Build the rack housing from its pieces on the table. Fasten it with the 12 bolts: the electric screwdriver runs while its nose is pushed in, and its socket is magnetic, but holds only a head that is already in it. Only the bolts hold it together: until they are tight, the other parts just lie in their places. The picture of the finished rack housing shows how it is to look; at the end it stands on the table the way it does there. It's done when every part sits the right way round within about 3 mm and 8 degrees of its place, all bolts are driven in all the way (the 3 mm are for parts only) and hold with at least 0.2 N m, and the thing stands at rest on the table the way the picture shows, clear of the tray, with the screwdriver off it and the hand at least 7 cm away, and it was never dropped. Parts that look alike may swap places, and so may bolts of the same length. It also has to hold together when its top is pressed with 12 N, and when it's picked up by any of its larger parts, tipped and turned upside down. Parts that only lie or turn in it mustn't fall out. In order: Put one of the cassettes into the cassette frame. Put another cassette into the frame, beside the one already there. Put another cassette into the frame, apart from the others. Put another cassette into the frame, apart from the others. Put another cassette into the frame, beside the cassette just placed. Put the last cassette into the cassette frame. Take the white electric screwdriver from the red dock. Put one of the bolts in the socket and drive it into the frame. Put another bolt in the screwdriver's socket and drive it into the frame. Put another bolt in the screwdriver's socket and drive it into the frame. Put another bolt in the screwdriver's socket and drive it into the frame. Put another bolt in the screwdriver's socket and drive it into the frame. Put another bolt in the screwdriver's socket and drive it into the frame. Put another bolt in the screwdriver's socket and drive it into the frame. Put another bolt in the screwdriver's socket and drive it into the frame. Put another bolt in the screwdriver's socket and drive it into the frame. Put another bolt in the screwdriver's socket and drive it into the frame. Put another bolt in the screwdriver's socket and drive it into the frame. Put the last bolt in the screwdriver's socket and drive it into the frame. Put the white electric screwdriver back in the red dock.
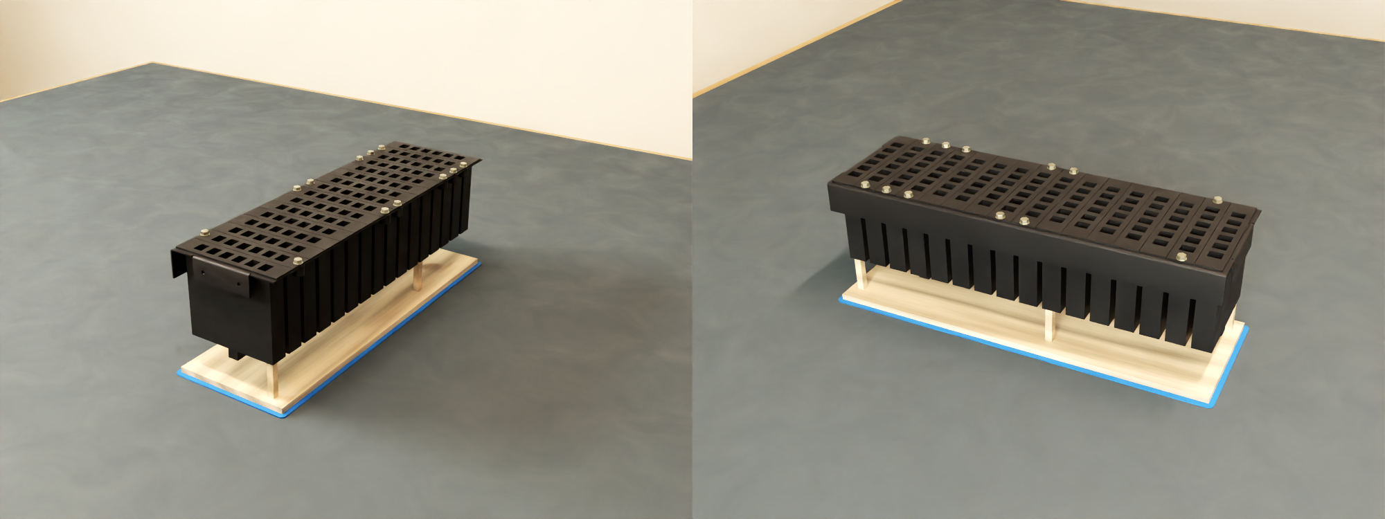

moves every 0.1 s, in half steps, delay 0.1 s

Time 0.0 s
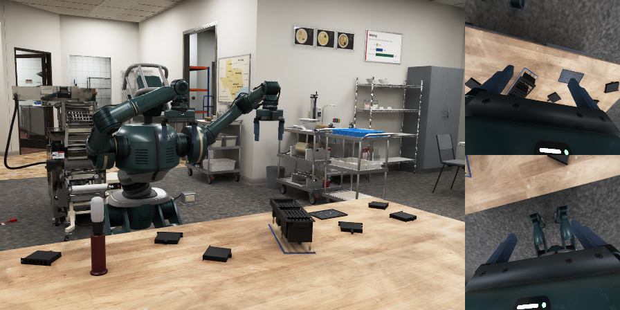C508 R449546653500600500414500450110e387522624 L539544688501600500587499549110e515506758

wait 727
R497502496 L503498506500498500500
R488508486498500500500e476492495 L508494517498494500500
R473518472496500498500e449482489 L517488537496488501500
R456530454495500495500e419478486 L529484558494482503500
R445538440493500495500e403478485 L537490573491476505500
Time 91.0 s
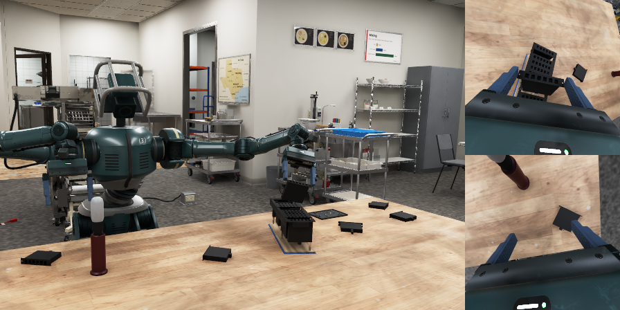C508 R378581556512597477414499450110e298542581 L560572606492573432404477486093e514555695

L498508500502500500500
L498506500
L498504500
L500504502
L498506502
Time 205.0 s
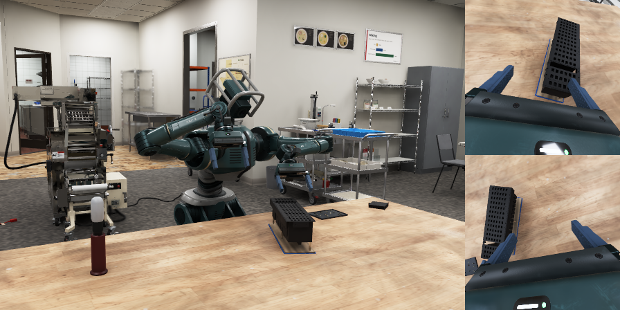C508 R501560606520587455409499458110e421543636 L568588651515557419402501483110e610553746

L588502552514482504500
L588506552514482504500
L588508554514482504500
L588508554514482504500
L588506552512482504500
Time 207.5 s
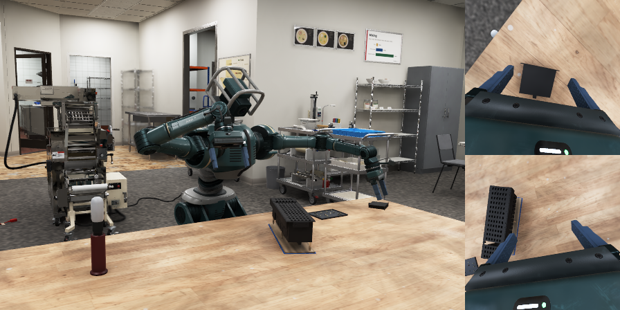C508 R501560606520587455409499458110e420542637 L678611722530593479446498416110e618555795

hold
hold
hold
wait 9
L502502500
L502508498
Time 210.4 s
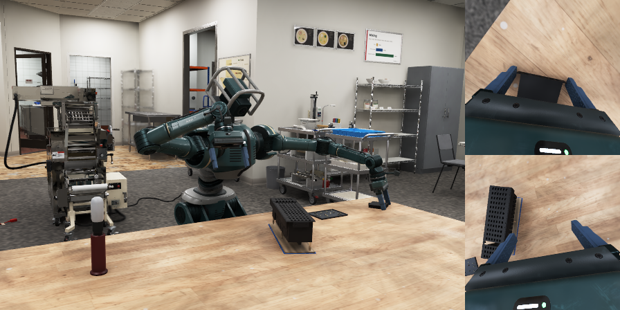C508 R501560606520587455409499458110e420542637 L681623720527595483447500415094e619560787

hold
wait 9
L500496500
L498492502500498500500
L485488506498484500500
L470488512498466498500
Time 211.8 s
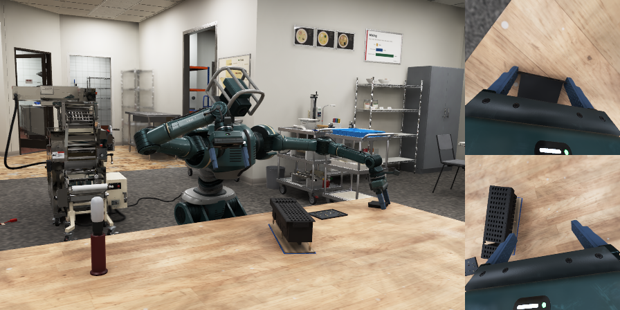C508 R501560606520587455409499458110e420542637 L681622721528595484449500414093e619560787

L451492518500448498500
L437498522500434498500
L430500525498428498500e498488516
Re500500500 L430502525498426498500
L432504526500428498500e500496498
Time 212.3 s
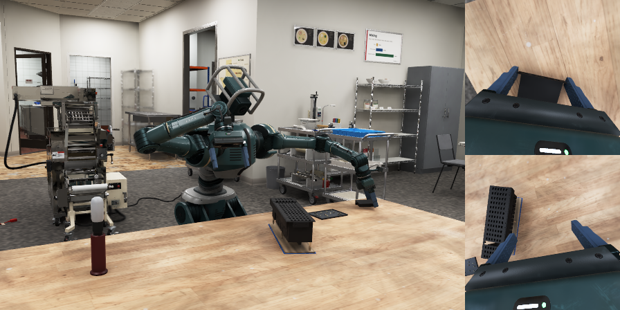C508 R501560606520587455409499458110e420541637 L665620726535594500503499400093e619557794

Re504506499 L434506524502434498500
L452502516500450498500e501496490
L470510510502470500500
L488508502500486502500
L496508501
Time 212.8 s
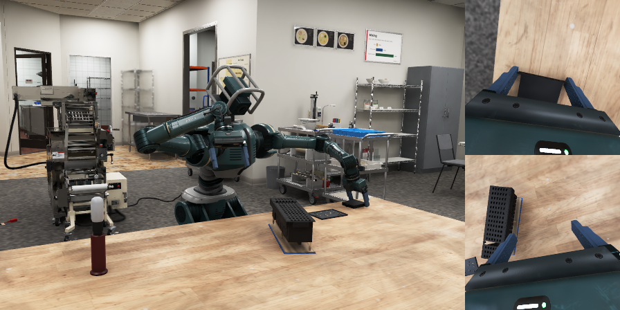C508 R501560606520587455409499458110e420541637 L652622730533593517547499412093e619557793

L498506500500500500500
L498506500500500498517
L498504500
hold
hold
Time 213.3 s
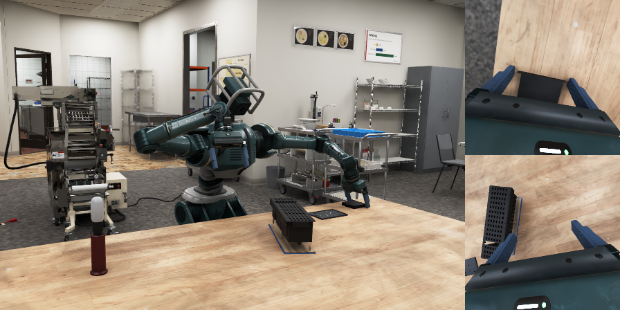C508 R501560606520587455409499458110e420541637 L652623730533593517548499412110e619558793

hold
L502498500498500504500
L502494500495500509500
L504492502489502523500
L506490503479502540500
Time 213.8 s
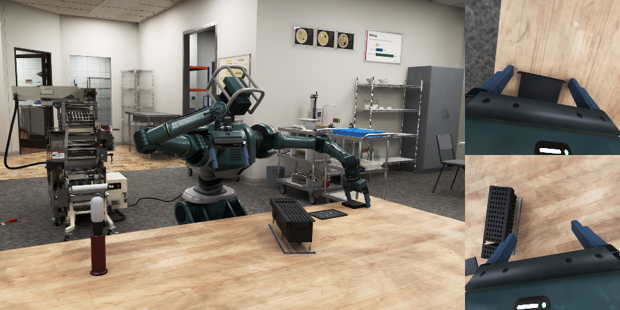C508 R501560606520587455409499458110e420541637 L652622730528595514547499412110e619557793

L507492505473500553500
L509490505468500558500
L510488503466500560500
L508486503468500558500
L506488503476500545500
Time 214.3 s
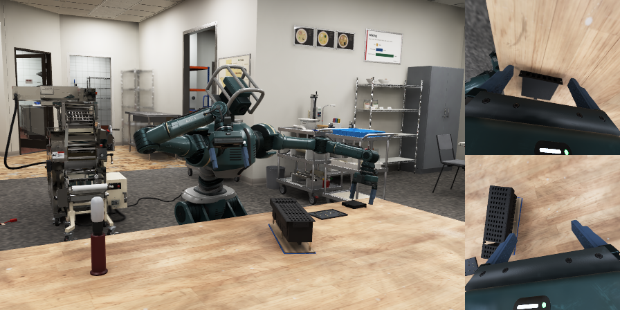C508 R501560606520587455409499458110e420541637 L654619732477596486548499412110e618559796

L504492501484500530500
L502496500490500515500
hold
hold
hold
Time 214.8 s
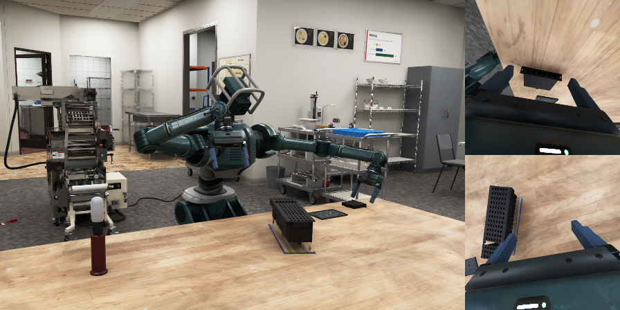C508 R501560606520587455409499458110e420541637 L655617732459588476548498412110e619563790

hold
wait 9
L498504498500500502500
L494508497502500502493
L492514497
L492516497
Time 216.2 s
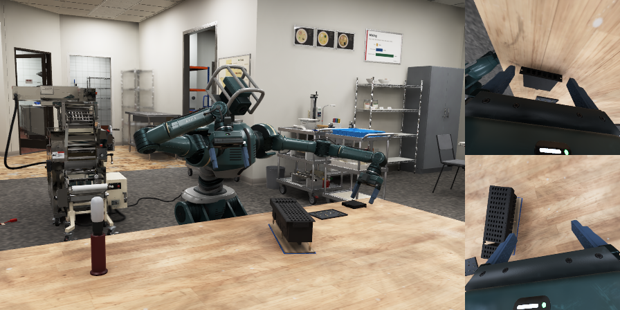C508 R501560606520587455409499458110e420541637 L654618732458588477548499412103e619563790

L492516497500500502500
L494512497
L496508498
L498504498
hold
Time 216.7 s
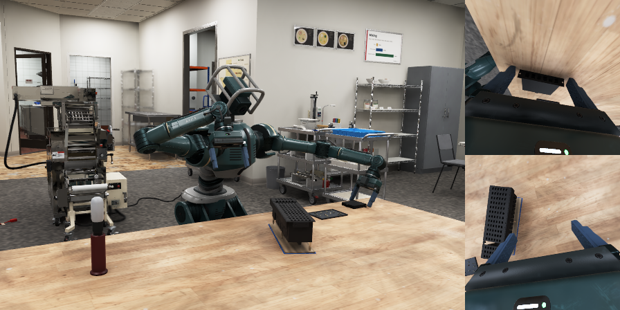C508 R501560606520587455409499458110e420541637 L653621731457587476548500412103e618565790

L500502500500500500477
hold
hold
hold
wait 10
L500494500
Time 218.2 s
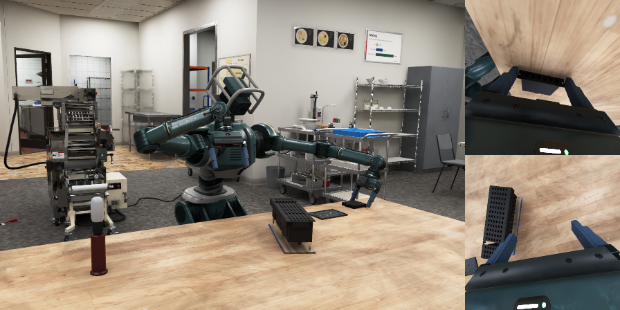C508 R501560606520587455409499458110e420541637 L653622731457587476548500412093e618565790

L500486500
L495472495500504498500
L488458486501508496500
L473450472503514490500
L459448458504520486500
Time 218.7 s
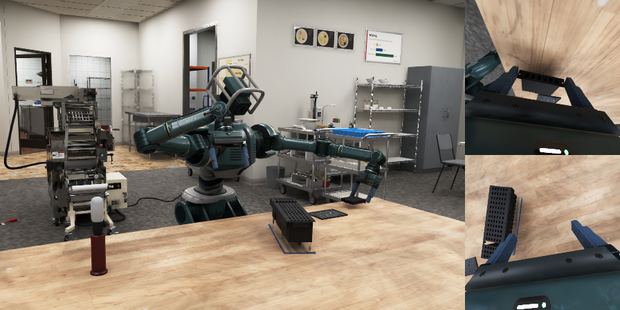C508 R501560606520587455409499458110e420541637 L651615729459589479544499410093e619563791

L448450449504526482500
L445452444505530480500e503472478
L441454440503530480500
L442456436501530480500
L440458434499532478500
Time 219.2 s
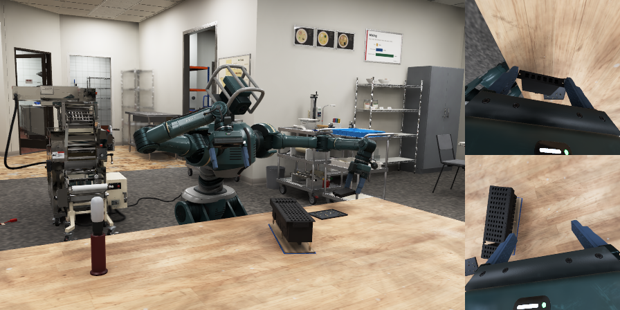C508 R501560606520587455409499458110e420540637 L636602714472596492519497402093e619556786

L440458436499532478500
L442460436497532479500e496472451
L444462434495532479500
L442462432493532479500
L441462430491532479500
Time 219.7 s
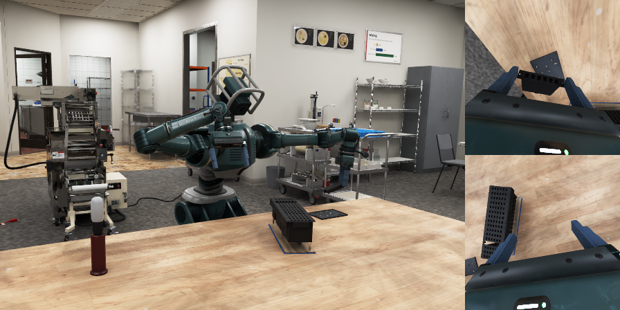C508 R501560606520587455409499458110e420541637 L621591696492600495487494401093e619550773

L441464430488534480500
L439464430488534480500e483474447
L437466429486534480500
L435468429484534482500
L437468429484534484500
